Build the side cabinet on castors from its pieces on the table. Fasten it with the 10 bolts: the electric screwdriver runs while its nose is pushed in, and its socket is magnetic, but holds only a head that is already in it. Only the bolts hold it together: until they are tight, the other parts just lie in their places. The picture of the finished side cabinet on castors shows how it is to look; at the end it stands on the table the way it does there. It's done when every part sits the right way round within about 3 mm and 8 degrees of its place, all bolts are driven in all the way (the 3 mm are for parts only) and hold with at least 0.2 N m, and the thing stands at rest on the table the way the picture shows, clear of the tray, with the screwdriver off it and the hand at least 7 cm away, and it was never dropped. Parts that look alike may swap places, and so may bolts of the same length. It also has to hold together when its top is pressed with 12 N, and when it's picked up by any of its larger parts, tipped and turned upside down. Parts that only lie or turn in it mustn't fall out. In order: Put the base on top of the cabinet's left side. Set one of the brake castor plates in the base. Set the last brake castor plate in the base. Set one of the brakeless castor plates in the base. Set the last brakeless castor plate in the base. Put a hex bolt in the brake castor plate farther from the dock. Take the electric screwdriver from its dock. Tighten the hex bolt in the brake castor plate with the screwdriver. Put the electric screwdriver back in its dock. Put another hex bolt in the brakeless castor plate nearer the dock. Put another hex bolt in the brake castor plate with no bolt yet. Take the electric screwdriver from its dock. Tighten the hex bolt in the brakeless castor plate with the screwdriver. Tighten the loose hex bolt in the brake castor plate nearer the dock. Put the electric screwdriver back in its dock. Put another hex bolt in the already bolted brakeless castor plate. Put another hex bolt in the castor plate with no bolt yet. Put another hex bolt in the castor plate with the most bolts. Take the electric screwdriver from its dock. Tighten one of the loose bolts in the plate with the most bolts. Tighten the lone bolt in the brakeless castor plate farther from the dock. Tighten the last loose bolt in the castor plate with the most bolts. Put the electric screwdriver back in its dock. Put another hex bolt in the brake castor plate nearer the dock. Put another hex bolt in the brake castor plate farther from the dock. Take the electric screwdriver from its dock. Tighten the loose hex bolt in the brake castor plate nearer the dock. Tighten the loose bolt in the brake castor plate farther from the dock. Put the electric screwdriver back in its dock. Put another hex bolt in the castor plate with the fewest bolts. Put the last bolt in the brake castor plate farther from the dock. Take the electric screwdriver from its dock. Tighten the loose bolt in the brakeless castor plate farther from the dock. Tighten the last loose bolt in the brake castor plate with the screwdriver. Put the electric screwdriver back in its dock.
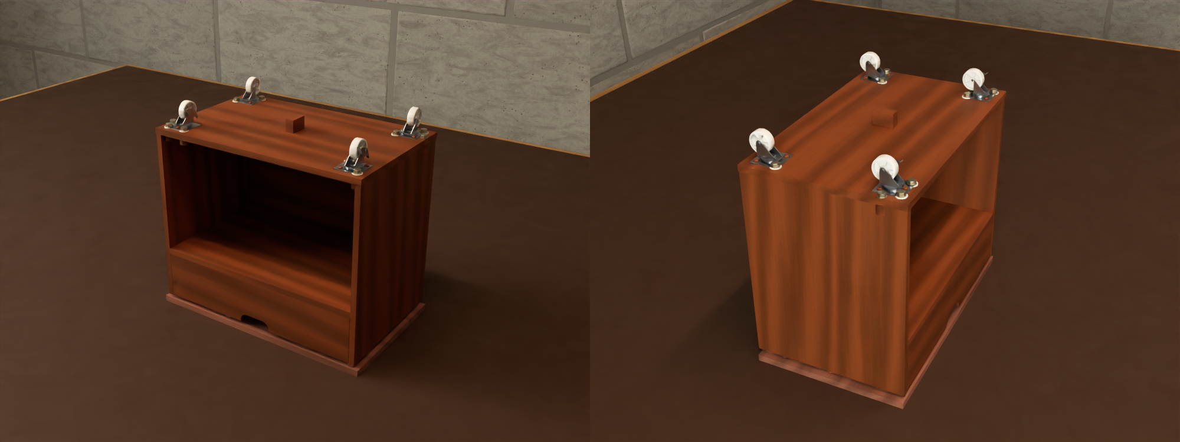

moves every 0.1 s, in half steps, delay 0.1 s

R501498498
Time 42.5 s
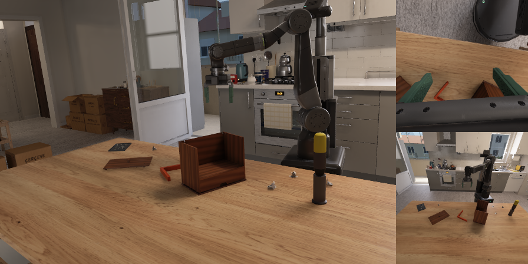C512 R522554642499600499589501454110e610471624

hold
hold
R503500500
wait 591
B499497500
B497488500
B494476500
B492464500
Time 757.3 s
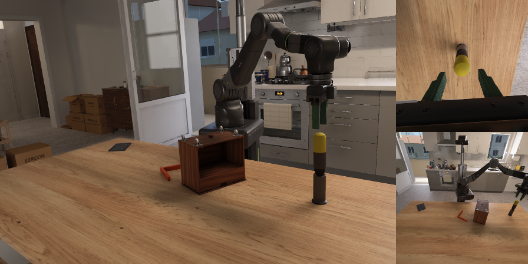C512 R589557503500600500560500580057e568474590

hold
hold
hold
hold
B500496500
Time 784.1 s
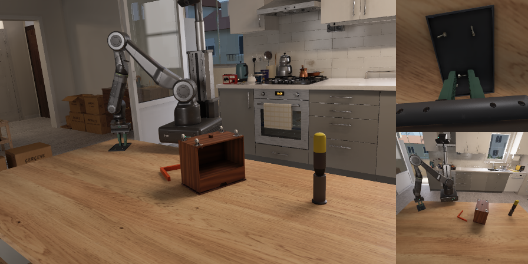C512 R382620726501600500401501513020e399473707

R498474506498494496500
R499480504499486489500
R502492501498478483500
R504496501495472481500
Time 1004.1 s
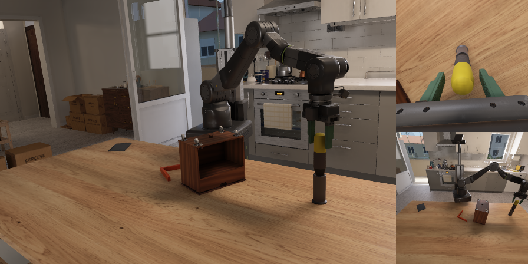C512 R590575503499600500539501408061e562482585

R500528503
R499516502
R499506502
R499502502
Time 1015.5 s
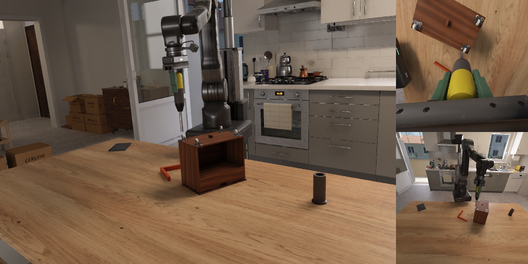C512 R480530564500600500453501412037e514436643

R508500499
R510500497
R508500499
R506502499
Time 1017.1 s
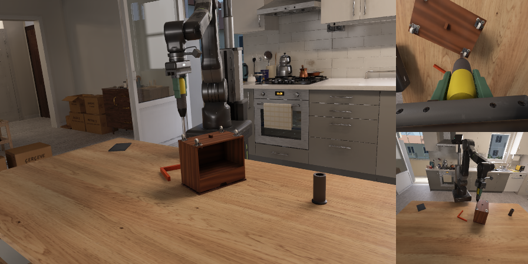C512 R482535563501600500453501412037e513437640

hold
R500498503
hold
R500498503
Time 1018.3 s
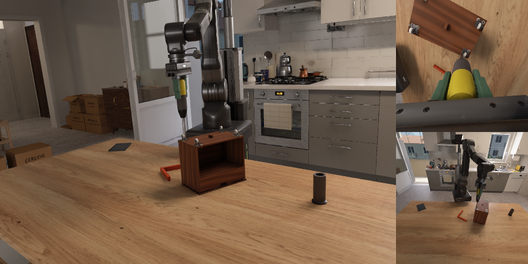C512 R482535563500600500452501412037e513437640

hold
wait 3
R502498501
R502502501
hold
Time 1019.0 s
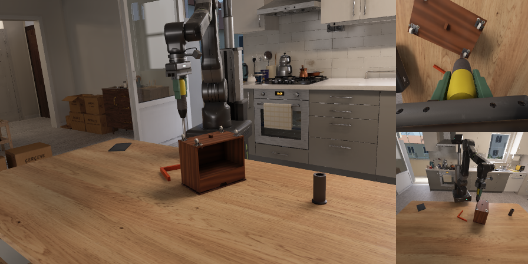C512 R482535563500600500452501412037e513437639

R500504503
hold
R499504502
R500506500
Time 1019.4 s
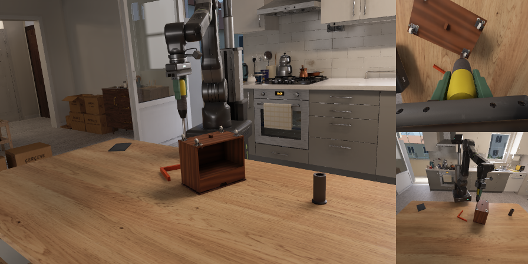C512 R482536563500600500453500412037e513437639

hold
R502504501
hold
R500506503
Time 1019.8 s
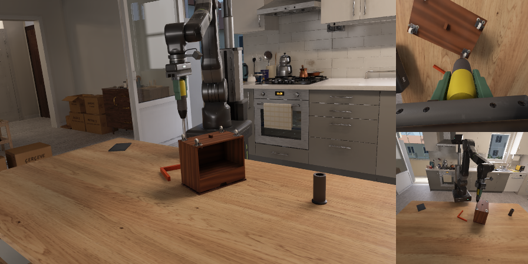C512 R482536563500600500453500412037e513437639

hold
hold
hold
hold
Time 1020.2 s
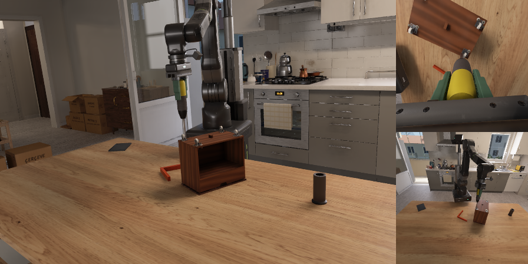C512 R482536563500600500453500412037e513437639

R502506501
hold
R499506502
R499506502500500500500
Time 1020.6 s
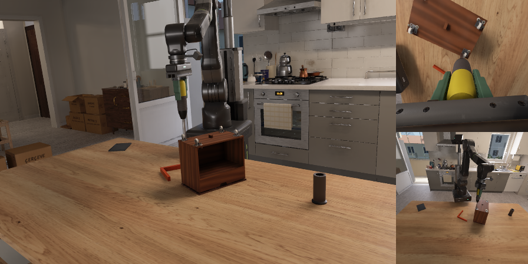C512 R482537563500600500453500412037e513437639

hold
R502506501
hold
hold
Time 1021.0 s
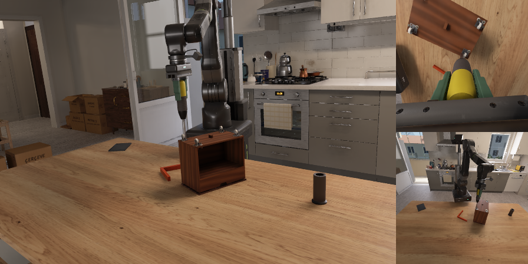C512 R482537563500600500453500412037e513437639

R499506502
hold
R500508503
hold
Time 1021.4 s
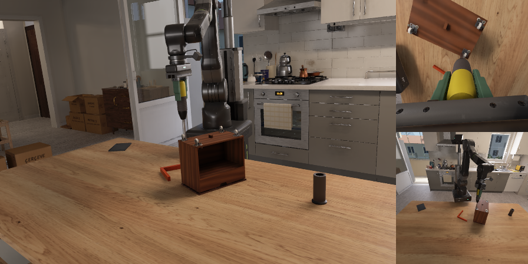C512 R482537563500600500453500412037e513437639

hold
hold
hold
hold
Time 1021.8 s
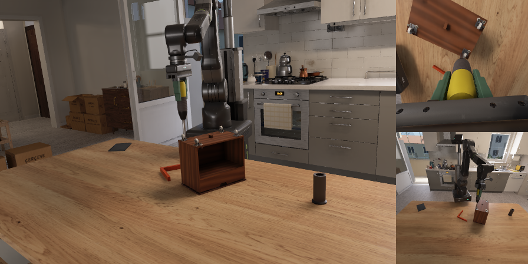C512 R482537563500600500453500412037e513437639

hold
R500506500
hold
hold
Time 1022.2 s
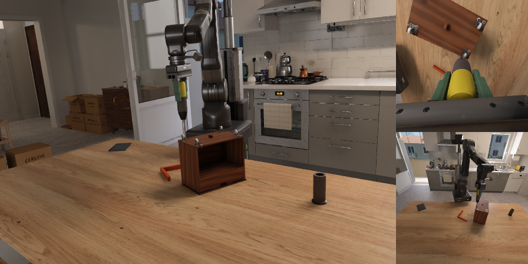C512 R482537563500600500453500412037e513437639

R500506503
hold
hold
hold
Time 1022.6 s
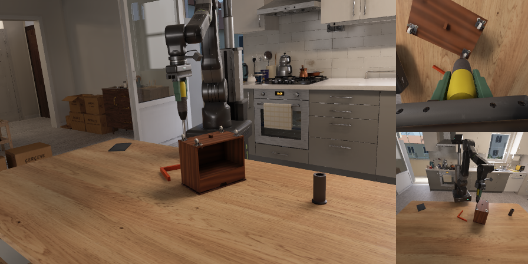C512 R482537563500600500453500412037e513437639

R500508500
hold
R499506502
R500506503
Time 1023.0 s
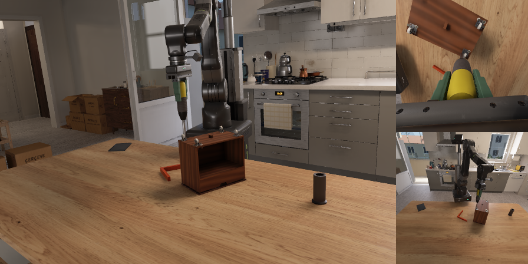C512 R482538563500600500453501412037e513437638

hold
hold
hold
hold
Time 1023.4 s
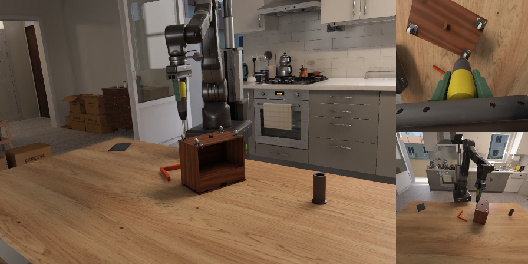C512 R482538563500600500453500412037e513437639

hold
hold
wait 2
R500502500
R500498500
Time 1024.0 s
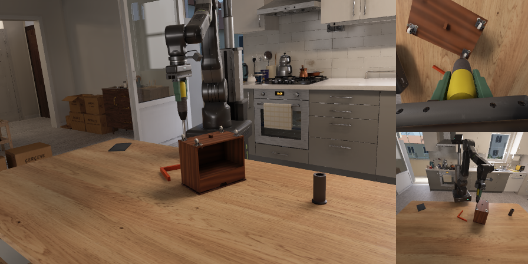C512 R482538563500600500453500412037e513437639

R500498503500496500500
R500498503500492500500
R500498503500492500500
hold
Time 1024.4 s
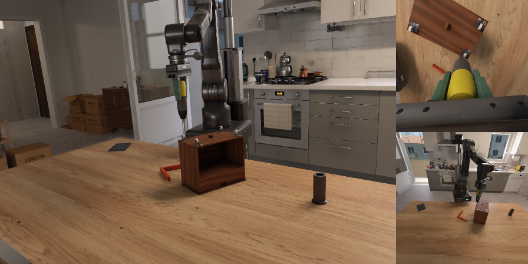C512 R482537563500600500456500410037e513437639

R500498503
hold
hold
R499496502
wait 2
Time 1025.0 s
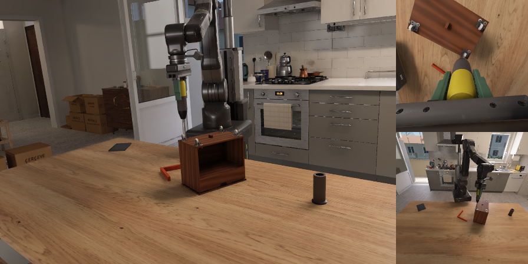C512 R482537563500600500457500410037e513437639

hold
R500494503
hold
R500492503
hold
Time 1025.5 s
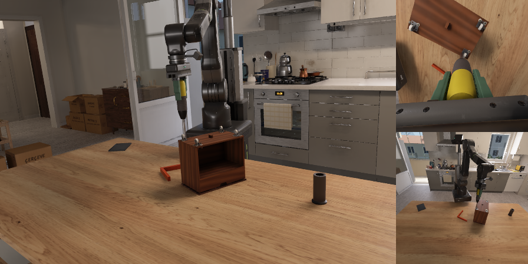C512 R482537563500600500457500410037e513437639

R500492503
R502494501
R502494501
hold
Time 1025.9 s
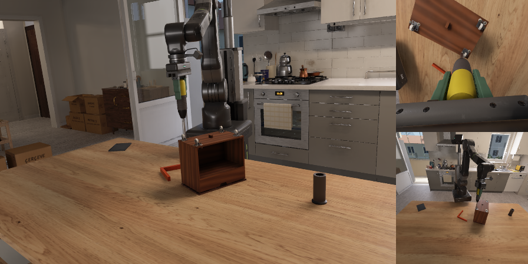C512 R482536563500600501457501410037e513437639

hold
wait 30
R499490502
R499476502
R506462492
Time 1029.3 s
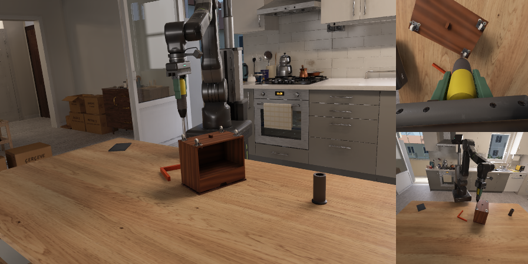C512 R482535563500600501457501410037e513437640

R517454475499502502500
R527460455500504500500
R537478440500504500500
R538492431500504500500
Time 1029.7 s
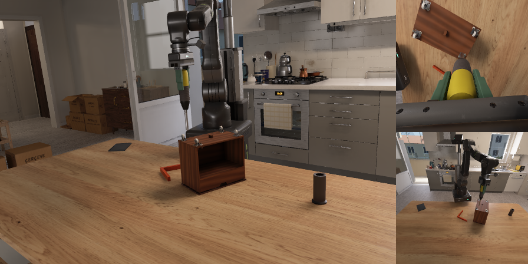C512 R486526556500600501455501411037e514437639

R533498437500504500500
R526502450
R521506463498502499500
R514508475
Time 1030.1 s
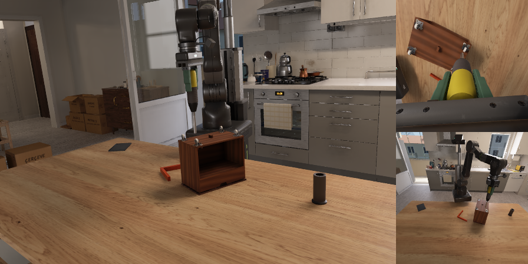C512 R493527542500600501453501412037e515440628

R509508489
R505506496499500502500
R502502501
hold
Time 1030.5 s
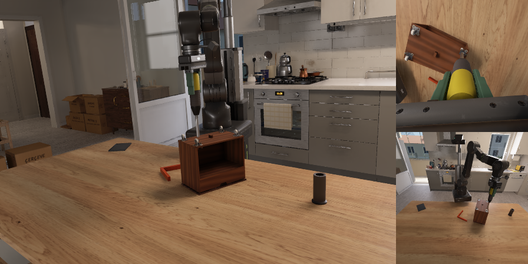C512 R495530539500600500453500412037e516442624

hold
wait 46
R504496501
R508496499
R510498497
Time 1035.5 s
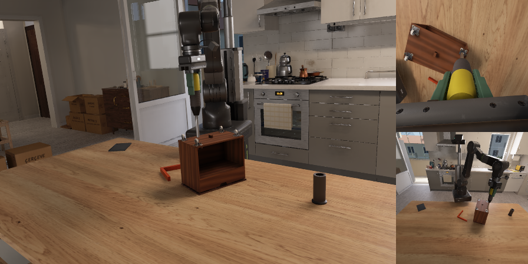C512 R495530539500600500452500412037e516442624

R508498499
R508498499
R507500501
R504504501
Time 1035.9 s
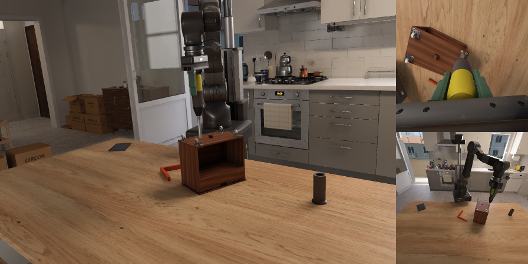C512 R497530538500600500452500412037e517442623

R503506502
R502506504
R499504504
R498504503
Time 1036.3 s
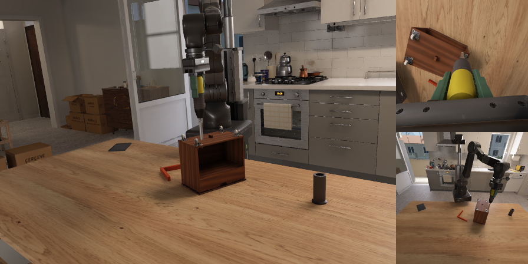C512 R498532538500600500452500412037e517442623

R498502503
R499502504
R498502506
hold
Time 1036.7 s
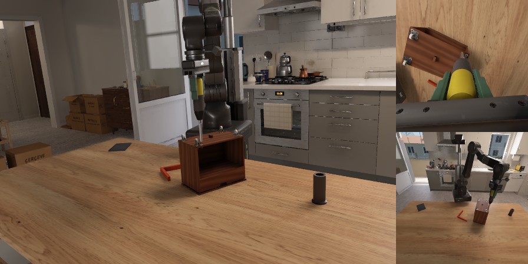C512 R498534538500600500452500412037e517442622

R498498503
hold
R500498503
hold
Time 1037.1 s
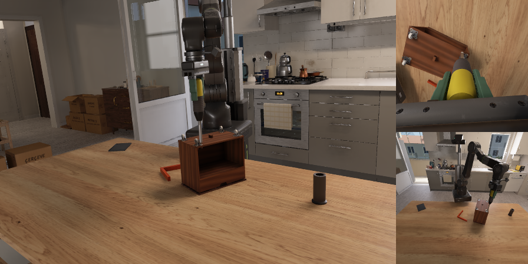C512 R497535538500600500452500412037e516443622

hold
hold
R500498503
hold
hold
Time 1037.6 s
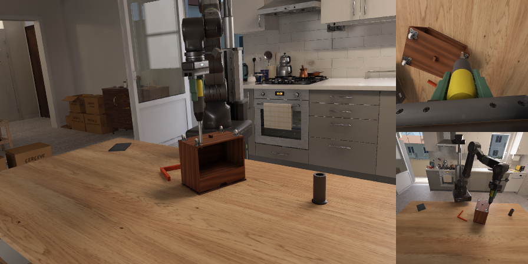C512 R497535538500600500452500412037e516443622

R500500503
hold
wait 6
R500502503
R500504503
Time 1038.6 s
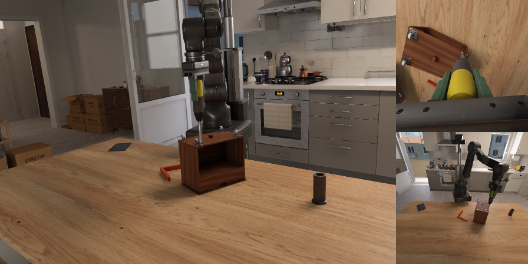C512 R497535538499600500452500412037e517443622

hold
hold
R500504503
hold
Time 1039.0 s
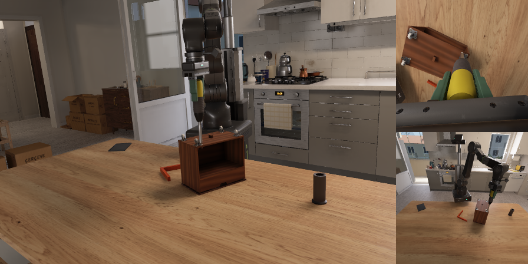C512 R497535538499600500452500412037e517443622

hold
hold
R500504503
hold
hold
hold
hold
hold
hold
R500504503
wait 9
R499502502
R499500502
R500500503
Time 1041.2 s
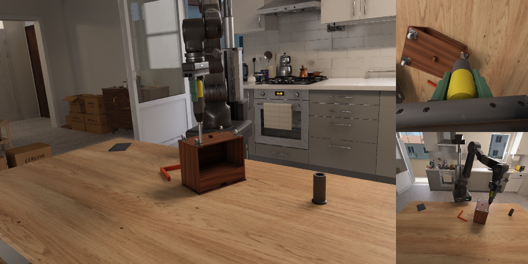C512 R497535538499600500452500412037e517443622

R500498503
hold
R502498501
hold
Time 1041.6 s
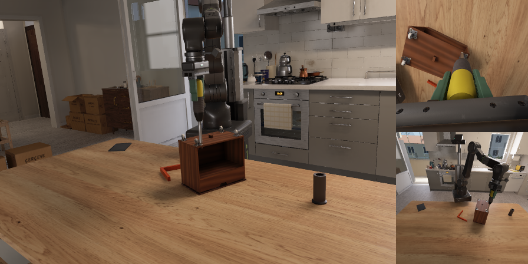C512 R497535538499600500452500412037e517443622

hold
R502500501
hold
R503500500
hold
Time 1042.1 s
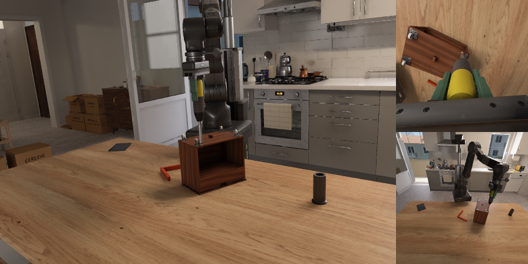C512 R498535538499600501452500412037e517443622

R504498501
hold
hold
hold
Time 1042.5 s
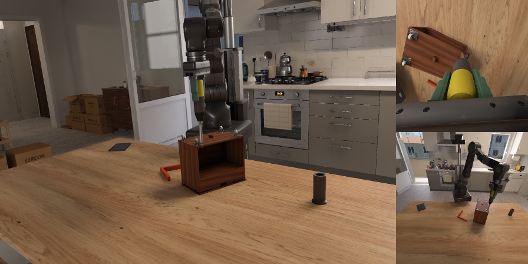C512 R498535538499600500453500412037e517443622

R500500503
hold
R502498501
hold
